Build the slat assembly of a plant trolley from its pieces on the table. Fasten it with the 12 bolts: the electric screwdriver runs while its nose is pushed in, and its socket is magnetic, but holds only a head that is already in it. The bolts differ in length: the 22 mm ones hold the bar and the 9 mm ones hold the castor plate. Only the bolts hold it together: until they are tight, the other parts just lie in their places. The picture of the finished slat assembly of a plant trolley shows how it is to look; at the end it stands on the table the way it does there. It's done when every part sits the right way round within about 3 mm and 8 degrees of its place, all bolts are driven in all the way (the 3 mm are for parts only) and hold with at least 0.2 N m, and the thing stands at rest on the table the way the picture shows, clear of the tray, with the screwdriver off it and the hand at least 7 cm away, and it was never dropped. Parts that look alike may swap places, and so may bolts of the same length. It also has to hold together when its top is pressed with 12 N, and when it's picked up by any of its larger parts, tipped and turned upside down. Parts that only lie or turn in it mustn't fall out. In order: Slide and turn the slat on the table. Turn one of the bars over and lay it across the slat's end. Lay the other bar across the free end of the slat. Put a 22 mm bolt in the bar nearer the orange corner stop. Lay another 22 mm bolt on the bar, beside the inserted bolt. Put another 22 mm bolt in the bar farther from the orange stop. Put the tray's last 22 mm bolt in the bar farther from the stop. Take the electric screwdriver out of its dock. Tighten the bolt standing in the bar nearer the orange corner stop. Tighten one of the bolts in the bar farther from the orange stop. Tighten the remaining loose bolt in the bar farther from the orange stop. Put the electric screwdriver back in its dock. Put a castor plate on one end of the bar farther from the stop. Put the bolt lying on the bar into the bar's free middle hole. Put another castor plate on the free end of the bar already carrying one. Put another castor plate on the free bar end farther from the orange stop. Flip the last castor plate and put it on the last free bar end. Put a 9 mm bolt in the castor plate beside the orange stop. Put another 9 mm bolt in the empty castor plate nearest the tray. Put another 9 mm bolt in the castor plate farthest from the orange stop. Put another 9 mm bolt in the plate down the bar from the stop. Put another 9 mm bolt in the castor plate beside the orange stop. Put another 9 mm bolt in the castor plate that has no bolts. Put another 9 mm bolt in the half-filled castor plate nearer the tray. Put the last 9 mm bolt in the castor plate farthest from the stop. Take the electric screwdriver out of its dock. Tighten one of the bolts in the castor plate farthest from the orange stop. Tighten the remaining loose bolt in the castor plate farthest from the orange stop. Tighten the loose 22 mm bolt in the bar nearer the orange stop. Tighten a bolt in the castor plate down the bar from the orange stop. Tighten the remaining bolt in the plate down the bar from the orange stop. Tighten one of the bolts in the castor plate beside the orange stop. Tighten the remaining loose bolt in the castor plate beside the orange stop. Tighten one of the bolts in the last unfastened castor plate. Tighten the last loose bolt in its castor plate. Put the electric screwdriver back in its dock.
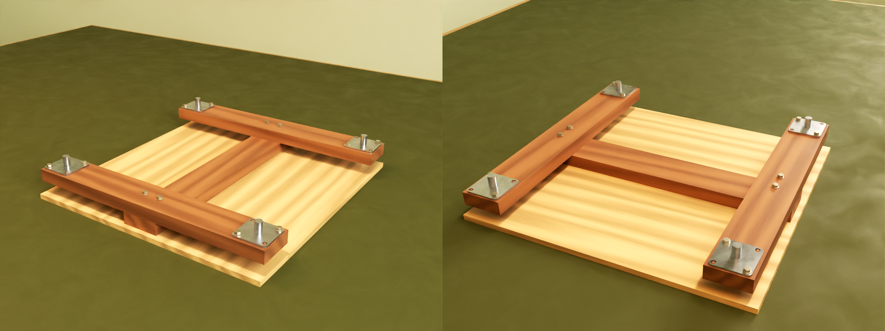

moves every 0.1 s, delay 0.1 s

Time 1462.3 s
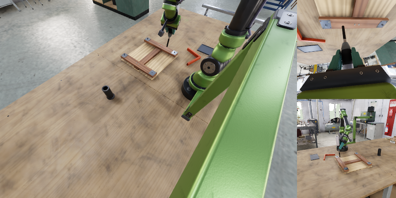C562 R537589421524578558410496543032e566499343

R514503480504502495500
R507505489502502497500
R503505496
hold
hold
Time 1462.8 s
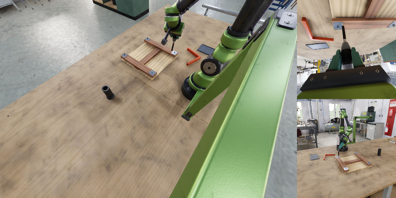C562 R542592413531573560411500546032e569499339

hold
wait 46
R500501499
R501504498
R501504498
R500503499
